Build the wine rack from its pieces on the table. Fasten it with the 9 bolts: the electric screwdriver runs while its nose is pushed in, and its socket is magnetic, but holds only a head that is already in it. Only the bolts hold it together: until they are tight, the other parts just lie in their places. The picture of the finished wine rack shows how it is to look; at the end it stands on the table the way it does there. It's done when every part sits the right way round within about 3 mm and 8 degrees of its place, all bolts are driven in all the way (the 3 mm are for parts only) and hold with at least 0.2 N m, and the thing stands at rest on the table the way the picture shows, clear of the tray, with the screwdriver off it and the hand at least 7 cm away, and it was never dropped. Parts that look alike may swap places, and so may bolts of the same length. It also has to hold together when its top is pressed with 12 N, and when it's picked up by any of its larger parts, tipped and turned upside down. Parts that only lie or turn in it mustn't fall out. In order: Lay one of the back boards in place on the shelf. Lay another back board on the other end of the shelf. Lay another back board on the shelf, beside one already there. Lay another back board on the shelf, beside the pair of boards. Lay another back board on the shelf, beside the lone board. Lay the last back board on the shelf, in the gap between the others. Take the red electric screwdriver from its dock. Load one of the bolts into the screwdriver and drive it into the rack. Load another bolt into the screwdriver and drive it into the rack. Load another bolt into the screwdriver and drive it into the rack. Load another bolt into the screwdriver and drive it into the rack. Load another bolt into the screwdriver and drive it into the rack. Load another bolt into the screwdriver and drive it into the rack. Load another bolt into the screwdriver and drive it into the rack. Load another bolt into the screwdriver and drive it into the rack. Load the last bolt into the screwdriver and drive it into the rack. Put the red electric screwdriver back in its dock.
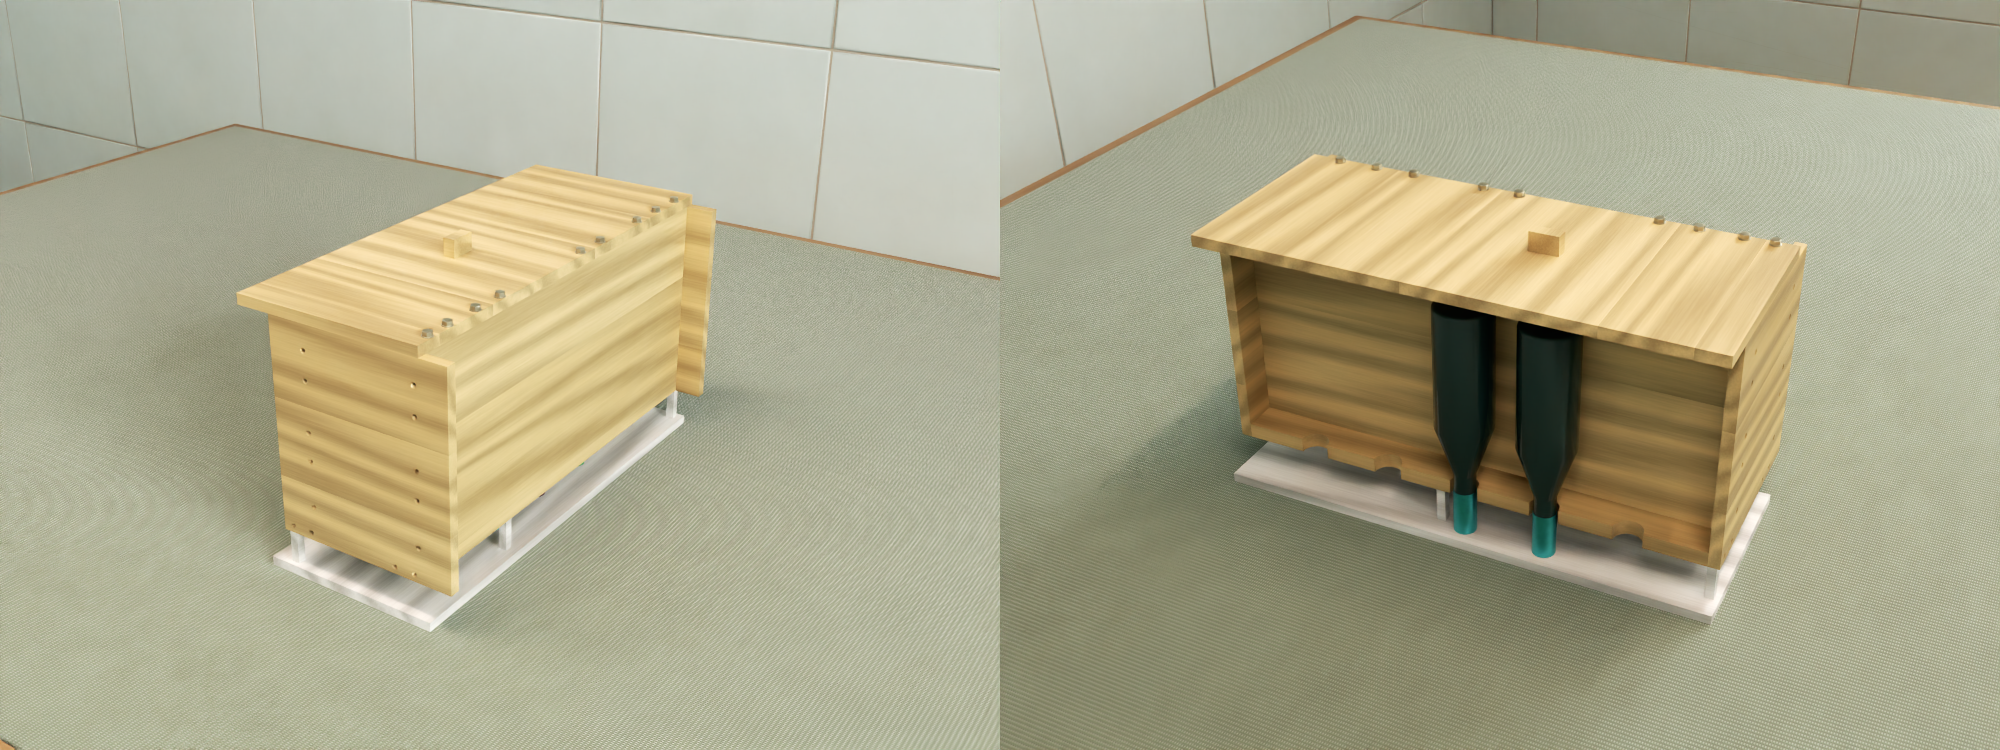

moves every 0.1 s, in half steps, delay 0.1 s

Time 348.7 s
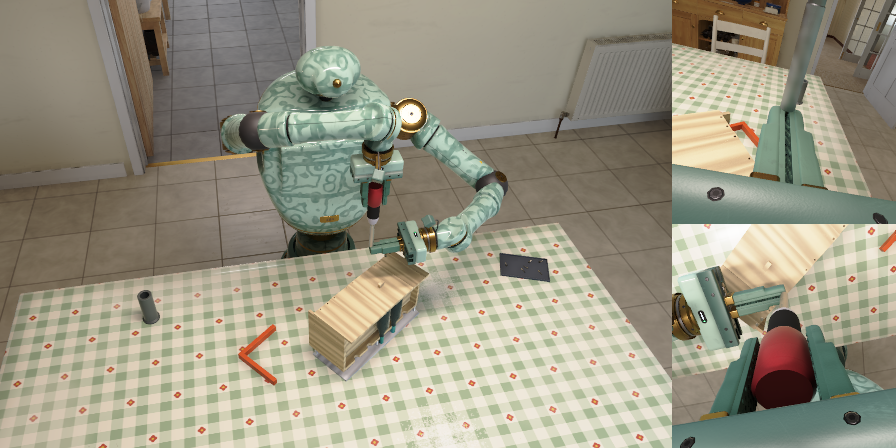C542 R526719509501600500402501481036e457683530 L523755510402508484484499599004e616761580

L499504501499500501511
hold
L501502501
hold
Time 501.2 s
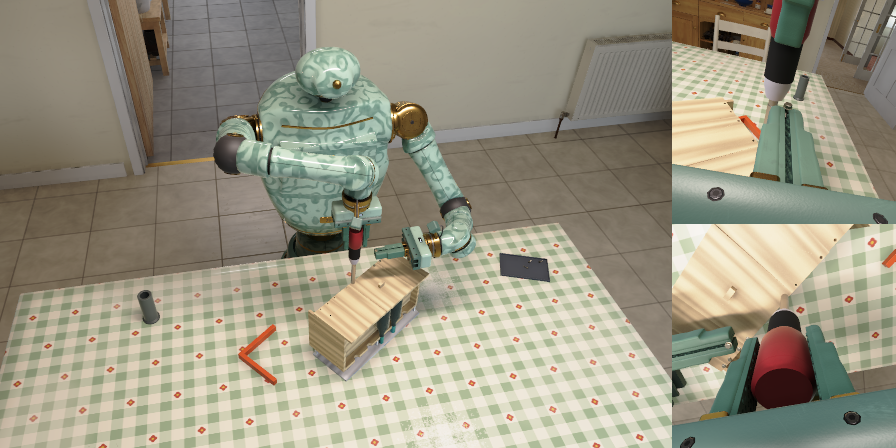C542 R516749505501600499402500481036e443693522 L527759510402507484484500599002e594787584

R503476503
R511450506501500499500
R521422508
R532412512497500500500
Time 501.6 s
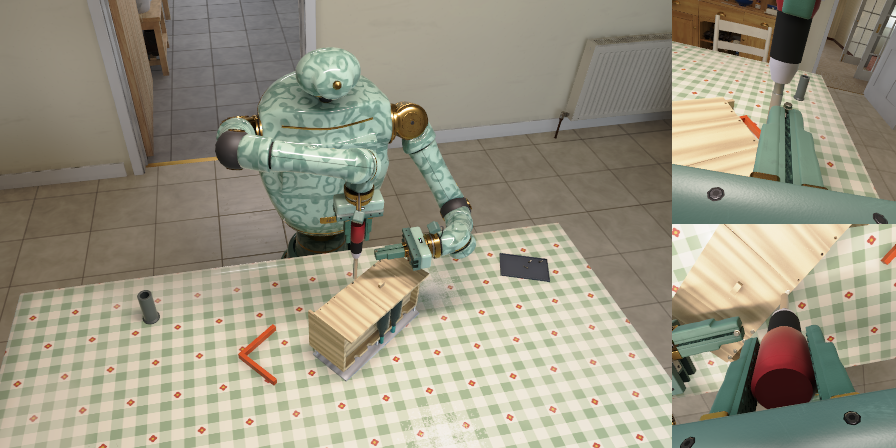C542 R518739506501600500402501481036e446688524 L527759510402507484484500599002e594787584

R539410511
R540416512
R533426513
R522454510
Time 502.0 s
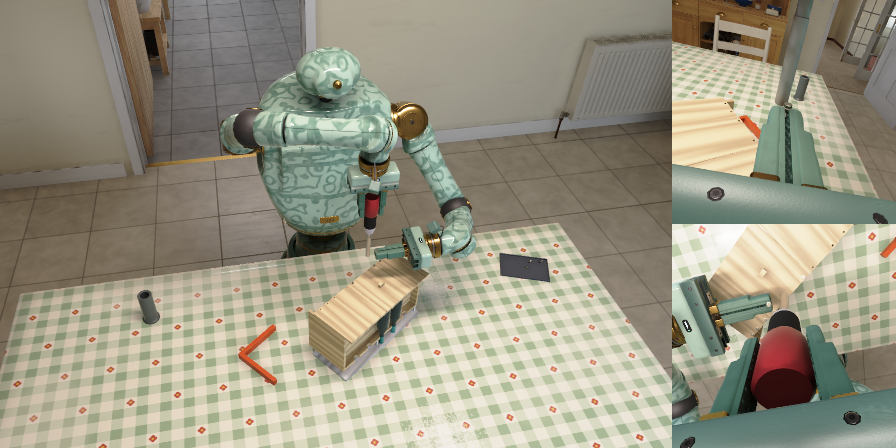C542 R527720509501600498402500481036e457680533 L527759510402507484484500599002e594787584

R510484505
R503498500
R500500500
hold
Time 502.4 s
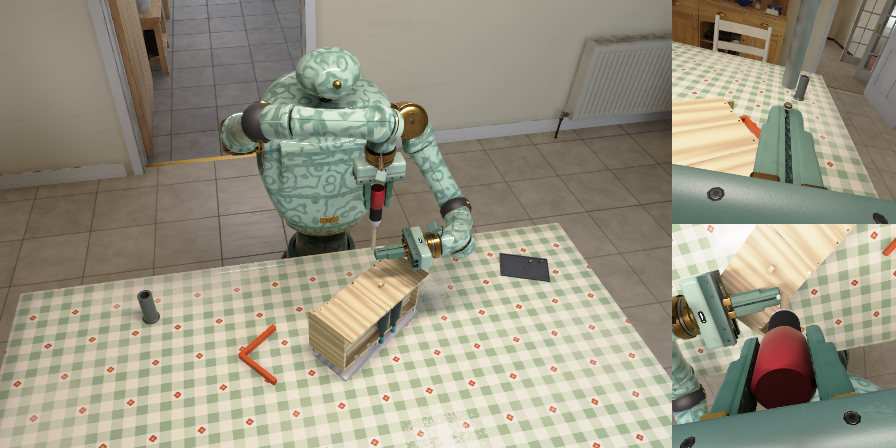C542 R528720509501600498402500481036e459679534 L527759510402507484484500599002e594787584

hold
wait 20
L499498501
L493496498
L488494495
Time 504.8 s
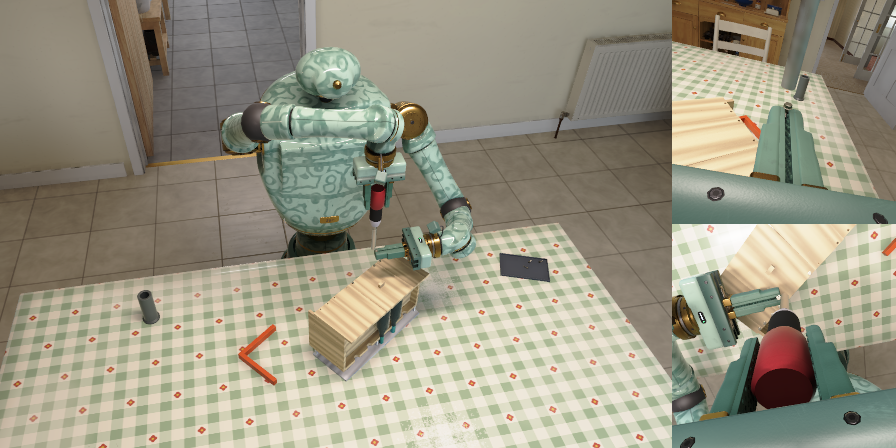C542 R528720509501600498402500481036e459679534 L527759510402507484484500599002e594787584

L488490495
L493488498
L497486500
L500488500
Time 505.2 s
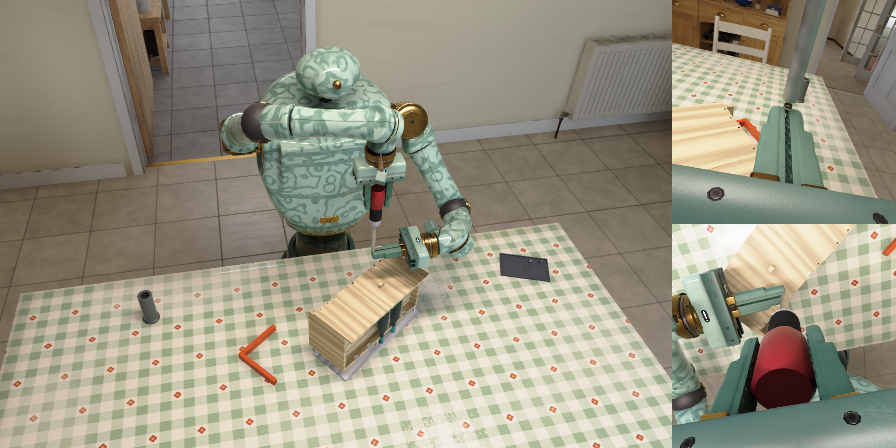C542 R528720509501600498402500481036e459679534 L525757509402507484484500599002e593787582

L499488501
L499488501
L499488501
L501488501
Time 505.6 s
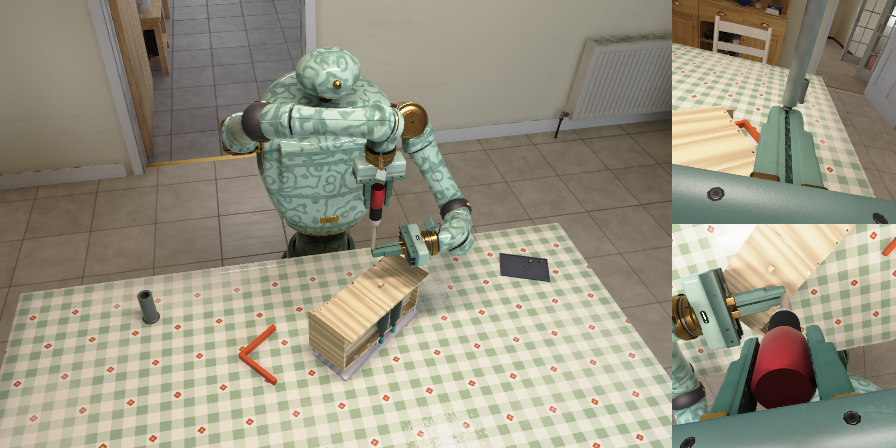C542 R528719509501600498402500481036e459679534 L524756509402508484484499599002e594786581

L501488501
L499488501
L499490501
hold
